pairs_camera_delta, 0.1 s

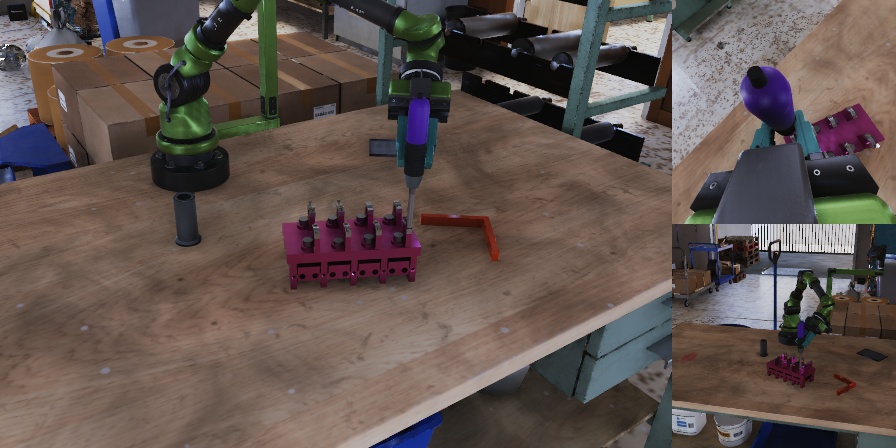R 122 -102 1005, -10 95 -29, -99 -8 9, 31. Camera 631, 2 -87 -49

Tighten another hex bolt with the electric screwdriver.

position x=+0 y=+3 z=+2 rotation rx=+0.2 ry=+0.0 rz=+0.0 grip=-31
